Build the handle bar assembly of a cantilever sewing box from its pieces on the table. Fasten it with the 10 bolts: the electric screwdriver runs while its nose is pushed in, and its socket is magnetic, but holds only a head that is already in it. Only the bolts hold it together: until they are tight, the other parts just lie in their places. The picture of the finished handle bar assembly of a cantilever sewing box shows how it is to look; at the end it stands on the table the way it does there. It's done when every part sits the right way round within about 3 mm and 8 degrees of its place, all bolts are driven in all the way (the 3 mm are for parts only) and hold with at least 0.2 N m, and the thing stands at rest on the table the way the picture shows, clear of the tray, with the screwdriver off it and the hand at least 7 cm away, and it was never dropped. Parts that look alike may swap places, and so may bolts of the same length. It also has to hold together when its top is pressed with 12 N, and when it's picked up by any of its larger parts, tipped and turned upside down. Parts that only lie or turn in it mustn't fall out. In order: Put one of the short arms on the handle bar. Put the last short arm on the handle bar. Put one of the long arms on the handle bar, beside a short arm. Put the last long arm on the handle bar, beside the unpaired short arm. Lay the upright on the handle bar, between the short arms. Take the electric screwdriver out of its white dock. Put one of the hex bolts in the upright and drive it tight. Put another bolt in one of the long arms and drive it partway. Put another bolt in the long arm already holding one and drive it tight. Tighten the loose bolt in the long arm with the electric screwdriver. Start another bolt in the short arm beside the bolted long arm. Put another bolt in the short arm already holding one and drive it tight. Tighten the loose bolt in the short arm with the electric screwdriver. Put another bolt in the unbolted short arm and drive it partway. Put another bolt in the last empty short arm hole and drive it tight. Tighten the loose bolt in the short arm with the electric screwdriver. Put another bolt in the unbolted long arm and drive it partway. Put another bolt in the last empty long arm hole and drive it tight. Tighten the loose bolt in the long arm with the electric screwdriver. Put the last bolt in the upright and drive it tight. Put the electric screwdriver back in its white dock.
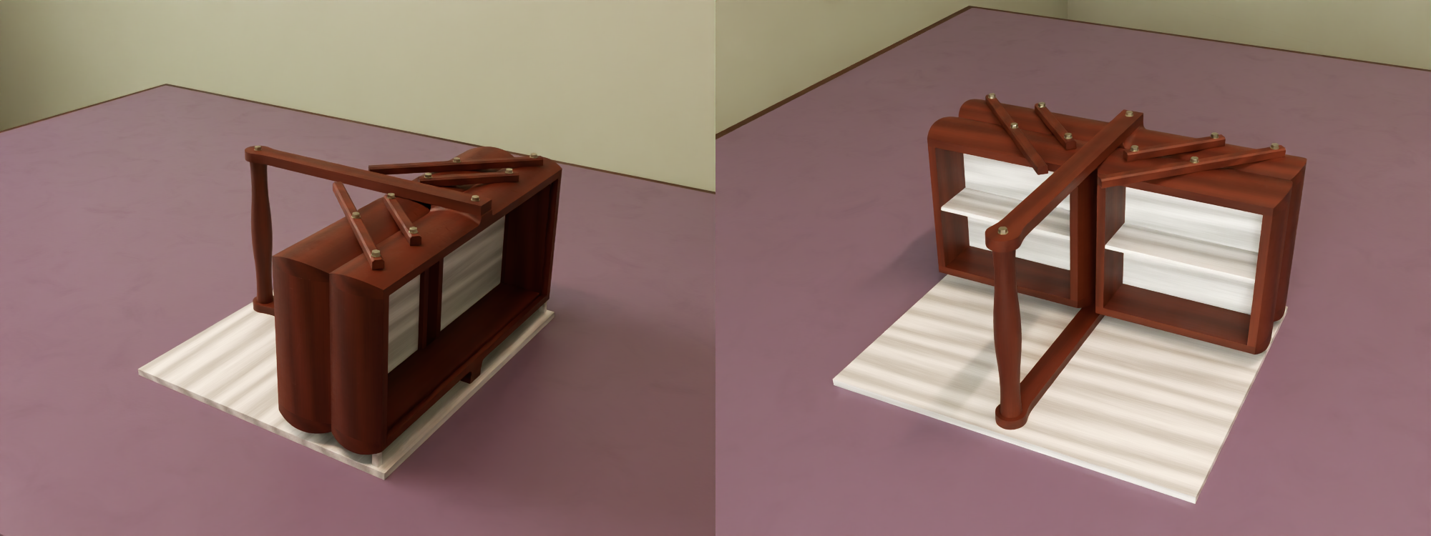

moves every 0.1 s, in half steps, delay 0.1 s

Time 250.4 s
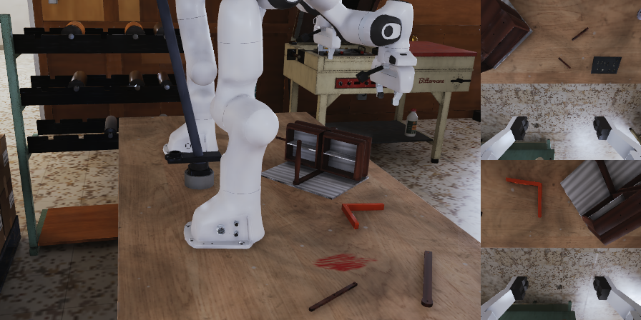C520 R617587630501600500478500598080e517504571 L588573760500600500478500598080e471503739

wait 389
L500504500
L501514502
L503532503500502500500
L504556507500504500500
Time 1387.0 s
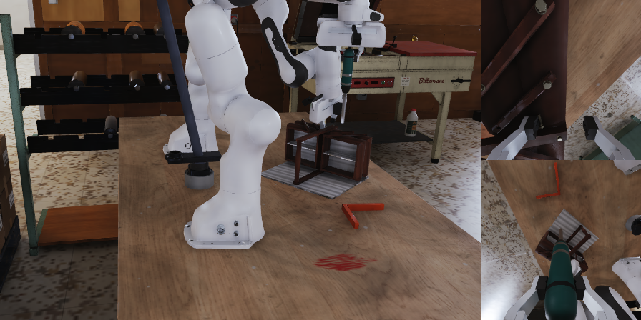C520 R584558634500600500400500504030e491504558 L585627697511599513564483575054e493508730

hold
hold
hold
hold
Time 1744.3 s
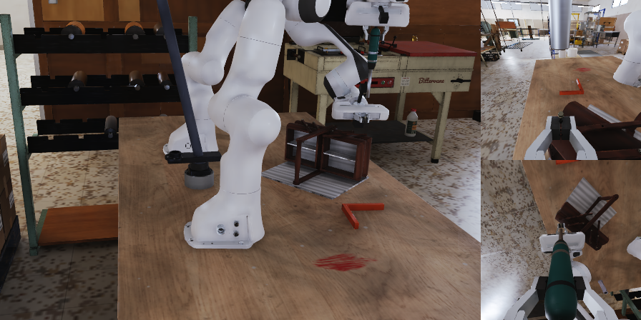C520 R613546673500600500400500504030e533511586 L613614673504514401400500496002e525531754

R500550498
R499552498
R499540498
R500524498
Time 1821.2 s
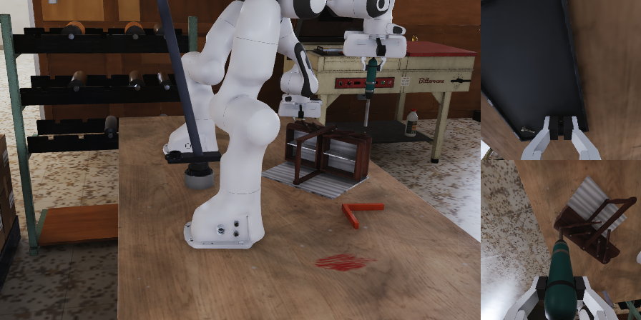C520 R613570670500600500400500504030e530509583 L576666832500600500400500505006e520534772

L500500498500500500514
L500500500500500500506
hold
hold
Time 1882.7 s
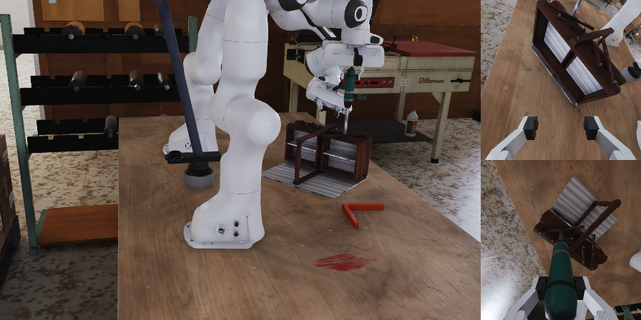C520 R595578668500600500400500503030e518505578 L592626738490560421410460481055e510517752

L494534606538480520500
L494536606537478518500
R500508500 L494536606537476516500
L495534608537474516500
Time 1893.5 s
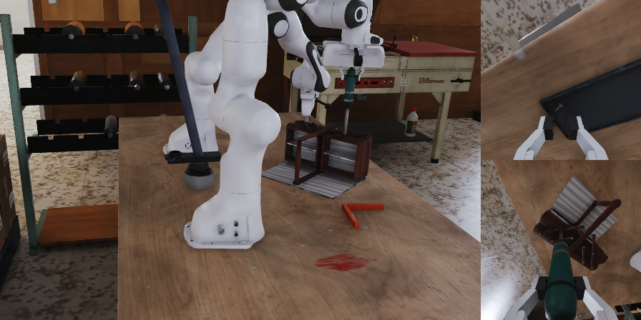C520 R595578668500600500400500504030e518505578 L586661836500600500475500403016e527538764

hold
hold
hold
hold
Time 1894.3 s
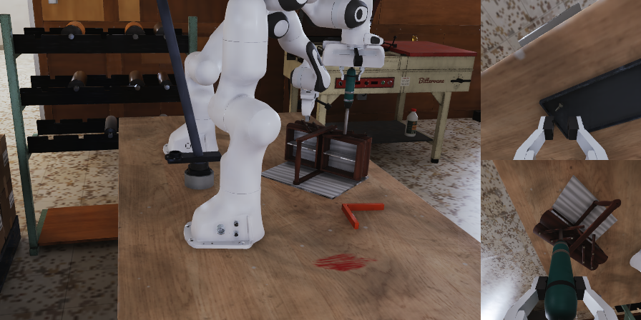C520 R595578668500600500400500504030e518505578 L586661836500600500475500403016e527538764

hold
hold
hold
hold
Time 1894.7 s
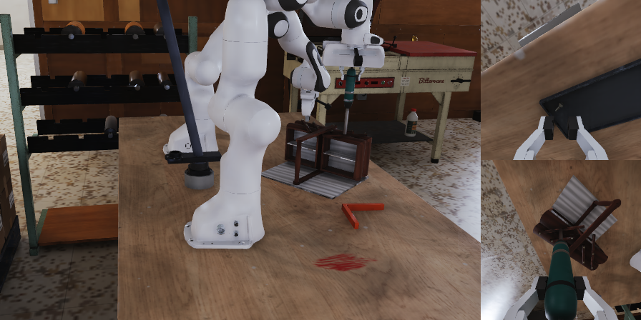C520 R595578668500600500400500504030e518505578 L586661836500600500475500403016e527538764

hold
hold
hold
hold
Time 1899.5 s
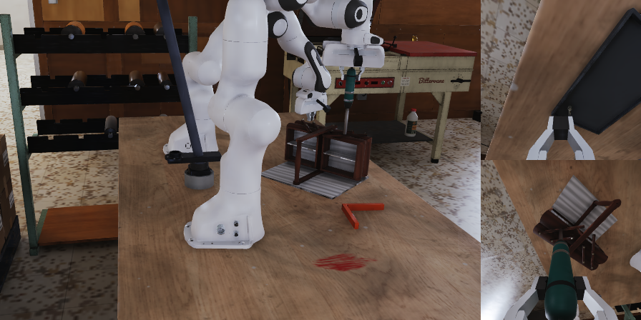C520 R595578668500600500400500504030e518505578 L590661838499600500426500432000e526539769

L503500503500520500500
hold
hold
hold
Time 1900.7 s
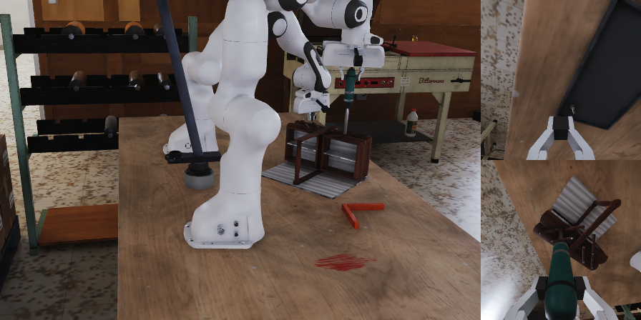C520 R595578668500600500400500504030e518505578 L591661838499600500416500446000e525540770

hold
hold
hold
L500504500
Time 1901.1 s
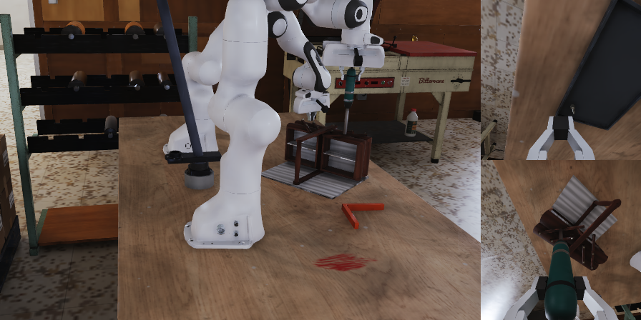C520 R595578668500600500400500504030e518505578 L591661838499600500416500446000e525540770

L500506500498502500500
L500508500
L500508500
L500508498
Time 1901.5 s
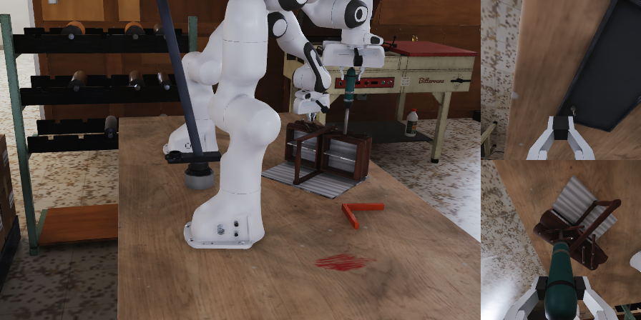C520 R595578668500600500400500504030e518505578 L591662838500600499416499446000e526540771

L500508500
L500506500
L500508500
L500508502
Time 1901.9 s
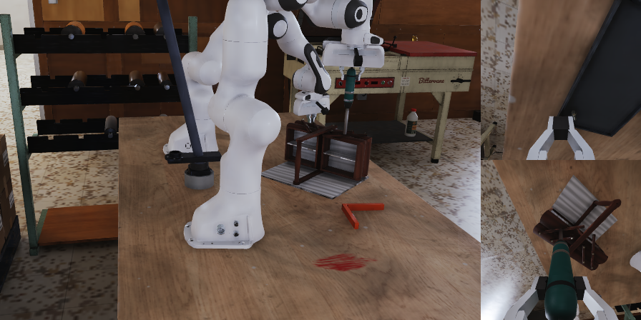C520 R595578668500600500400500504030e518505578 L591663838500600499416499446000e526541771

L500508500
L500504500
hold
L500502502
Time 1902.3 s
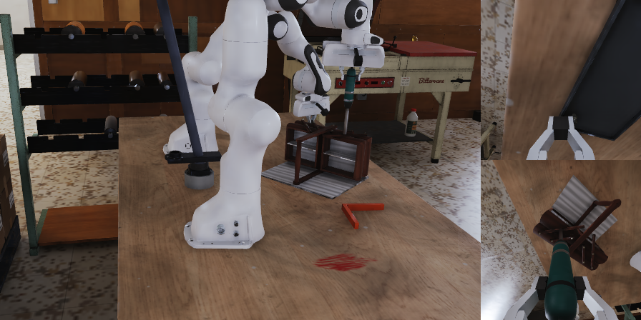C520 R595578668500600500400500504030e518505578 L591665838500600499416499446000e527542772

hold
L500502500
L500502500
hold
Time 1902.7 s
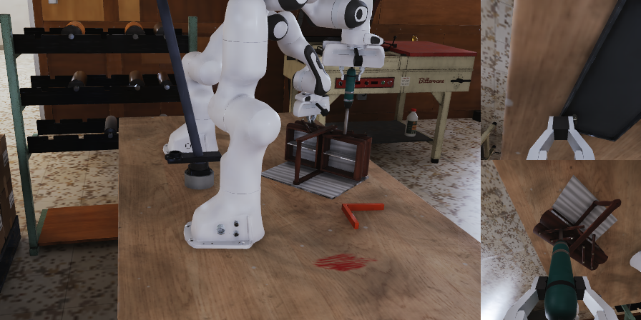C520 R595578668500600500400500504030e518505578 L591665838500600499416499446000e527542772

L500504500
hold
hold
hold
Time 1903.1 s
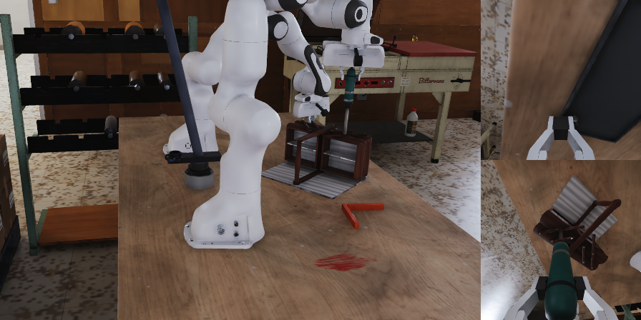C520 R595578668500600500400500504030e518505578 L591666838500600499416499446000e527543772

hold
hold
Le506502491
hold
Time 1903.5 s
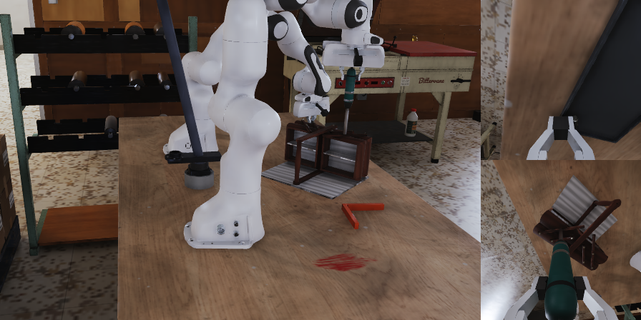C520 R595578668500600500400500504030e518505578 L591666838500600499416499446000e527543772

hold
hold
hold
hold
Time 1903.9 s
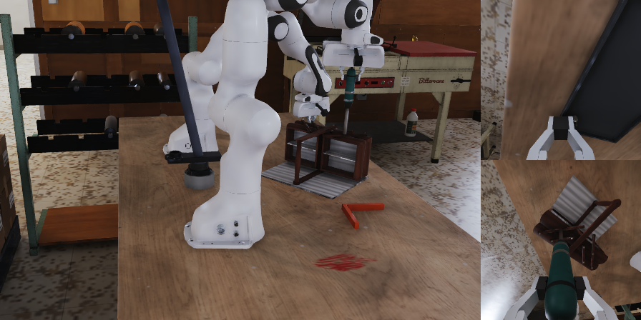C520 R595578668500600500400500504030e518505578 L591666838500600499416499446000e528543771

hold
hold
hold
hold
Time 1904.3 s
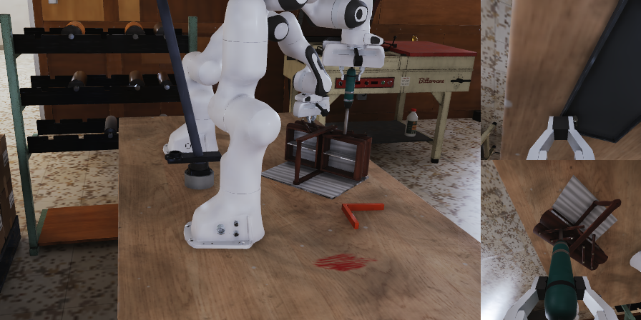C520 R595578668500600500400500504030e518505578 L591666838500600499416499446000e528543771

hold
L497500497
L493500496
L491500494
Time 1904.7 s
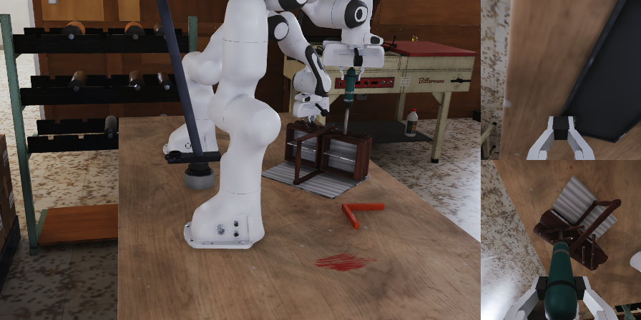C520 R595578668500600500400500504030e518505578 L590666838500600499416499446000e527543771

L489500493
L489500493
L489500493
L493492494
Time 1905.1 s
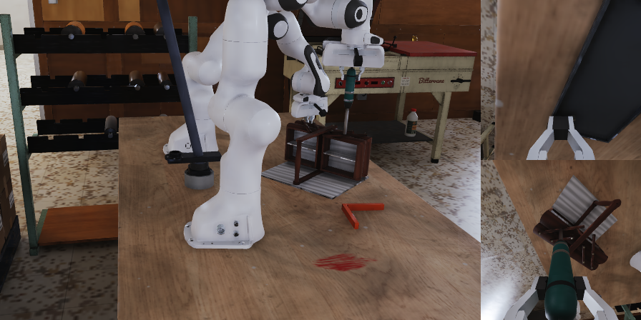C520 R595578668500600500400500504030e518505578 L589666837500600499416499446000e527541770

L499482498
L501474502
L500474500
L498484500
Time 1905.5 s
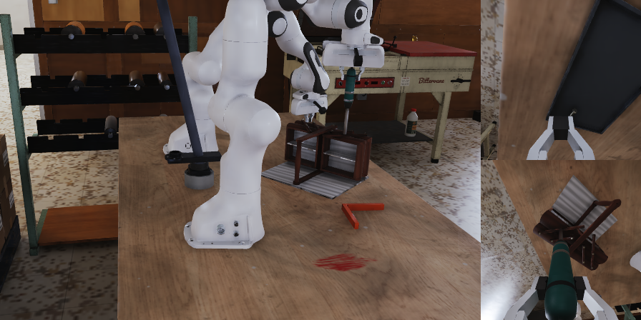C520 R595578668500600500400500504030e518505578 L588662836500600499416500446000e525539769

L500492498
L500500500
hold
hold
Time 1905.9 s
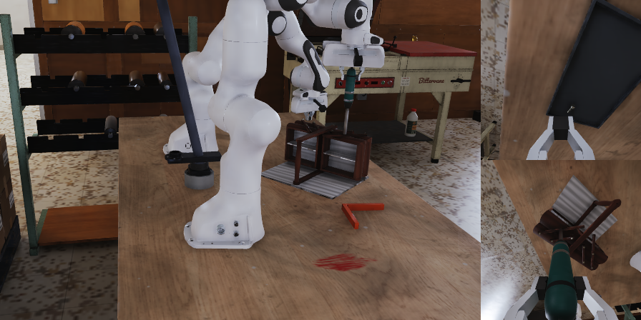C520 R595578668500600500400500504030e518505578 L588660836500600499416499446000e525537768

hold
hold
hold
hold
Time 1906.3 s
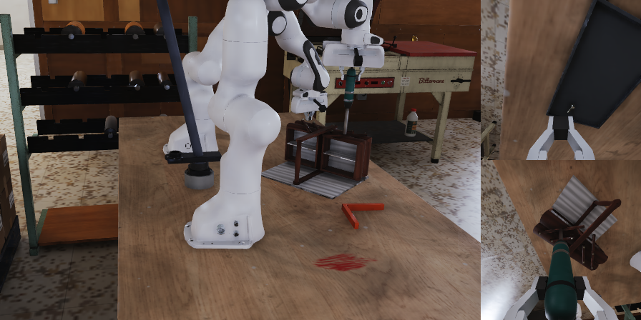C520 R595578668500600500400500504030e518505578 L588660836500600499416499446000e525537768

hold
hold
hold
hold
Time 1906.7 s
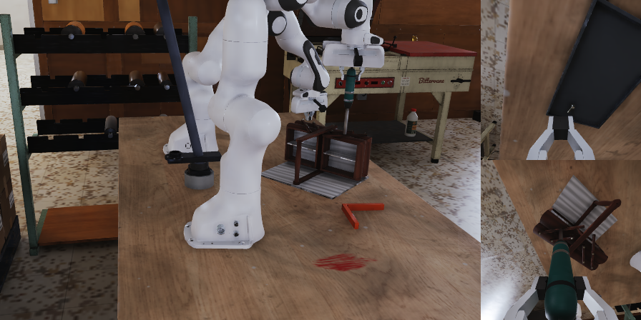C520 R595578668500600500400500504030e518505578 L588660836500600499416499446000e525537768

hold
hold
hold
hold
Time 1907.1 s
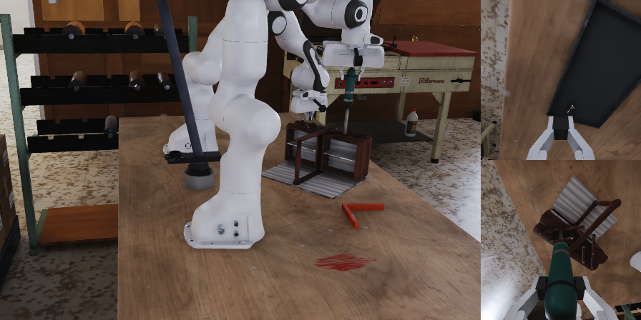C520 R595578668500600500400500504030e518505578 L588660836500600499416499446000e525537768

hold
hold
hold
hold
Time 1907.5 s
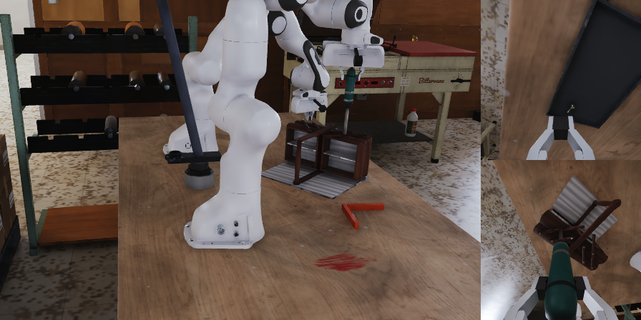C520 R595578668500600500400500504030e518505578 L588660836500600499416499446000e525537768

hold
hold
hold
hold
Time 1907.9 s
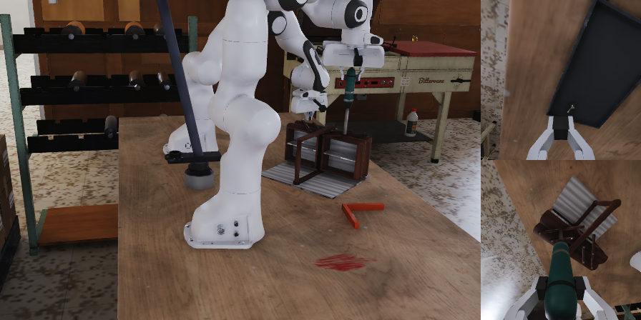C520 R595578668500600500400500504030e518505578 L588660836500600499416499446000e525537768

hold
hold
hold
hold
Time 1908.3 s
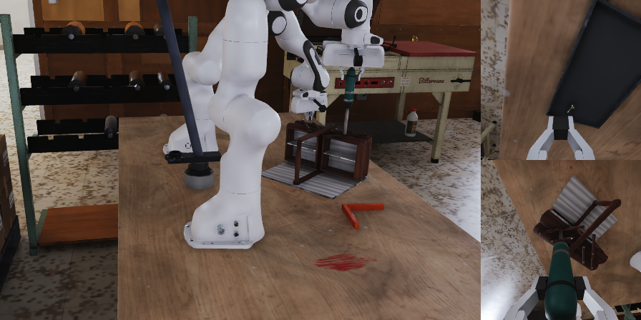C520 R595578668500600500400500504030e518505578 L588660836500600499416499446000e525537768

hold
hold
hold
hold
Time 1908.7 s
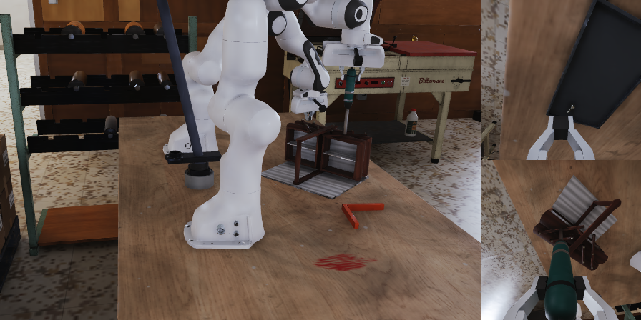C520 R595578668500600500400500504030e518505578 L588660836500600499416499446000e525537768

hold
hold
hold
hold
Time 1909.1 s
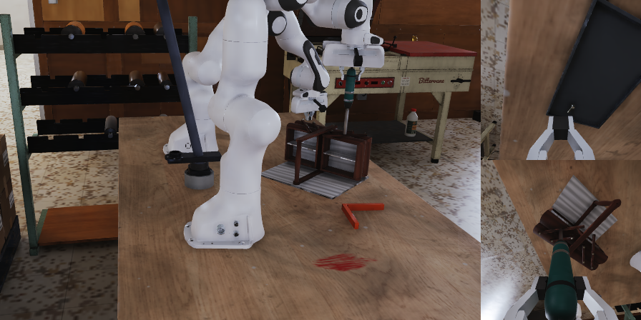C520 R595578668500600500400500504030e518505578 L588660836500600499416499446000e525537768

hold
hold
hold
hold
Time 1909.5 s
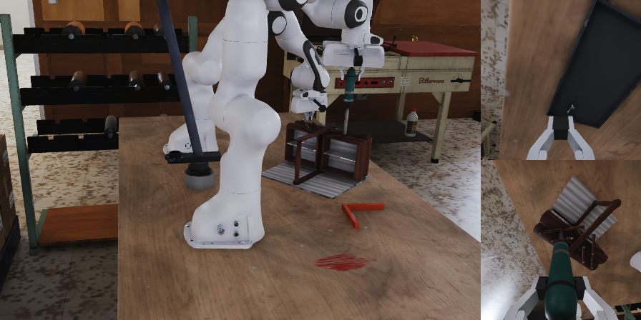C520 R595578668500600500400500504030e518505578 L588660836500600499416499446000e525537768

hold
hold
hold
hold
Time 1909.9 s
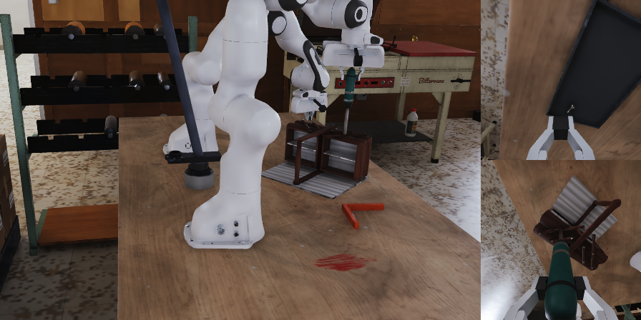C520 R595578668500600500400500504030e518505578 L588660836500600499416499446000e525537768

hold
hold
hold
hold
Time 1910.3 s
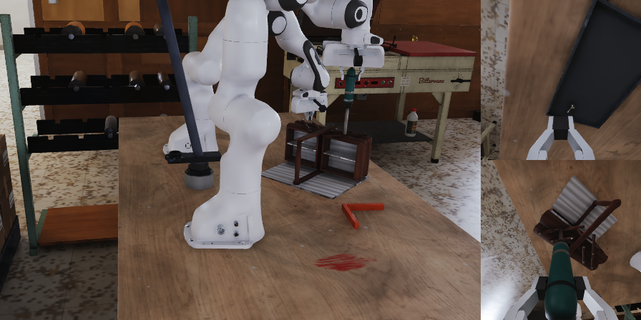C520 R595578668500600500400500504030e518505578 L588660836500600499416499446000e525537768

hold
hold
hold
hold
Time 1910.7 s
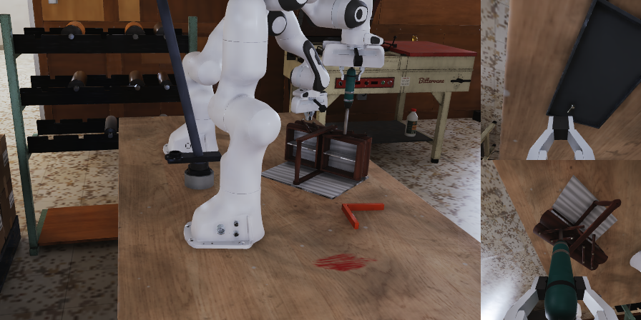C520 R595578668500600500400500504030e518505578 L588660836500600499416499446000e525537768

hold
hold
hold
hold
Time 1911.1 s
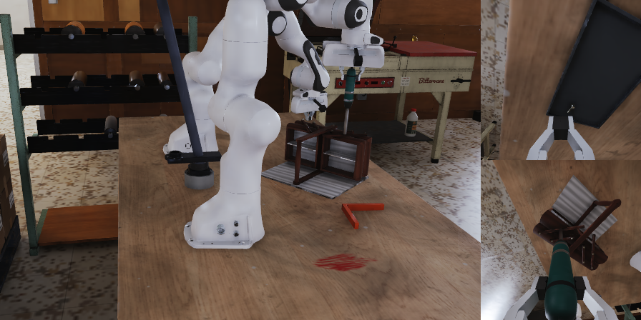C520 R595578668500600500400500504030e518505578 L588660836500600499416499446000e525537768

hold
hold
hold
L500500500500502500500
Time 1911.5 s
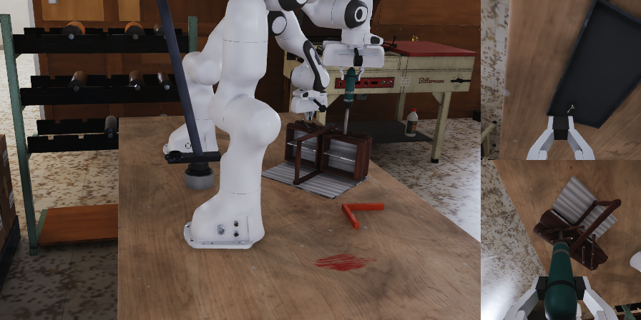C520 R595578668500600500400500504030e518505578 L588660836500600499416499446000e525537768

L498496500500510500500
L493492496500520498514
L487484495500534498500
L483484494500542500500
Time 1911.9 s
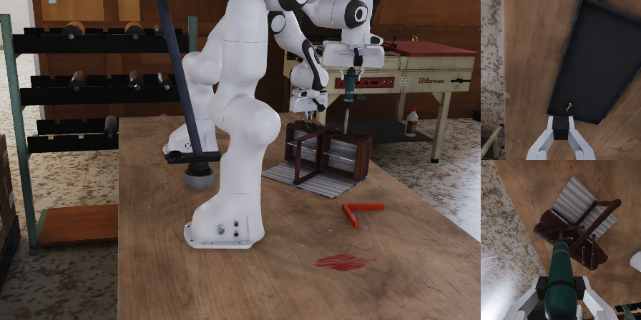C520 R595578668500600500400500504030e518505578 L587659836500600499410500456006e524536769

L484494496500542500500
L487510495500536500500
L492520498
L498518500500504500500
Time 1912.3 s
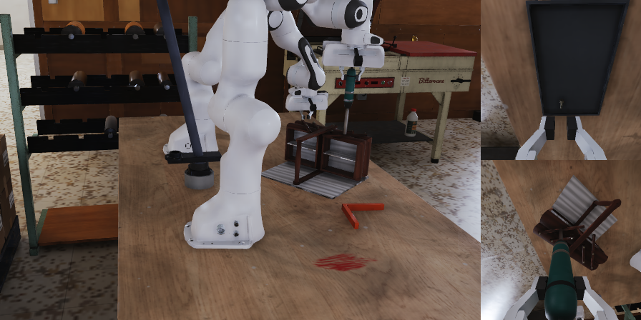C520 R595578668500600500400500504030e518505578 L584659835501600500401500483014e521533770

hold
L500502502500500500500
hold
hold
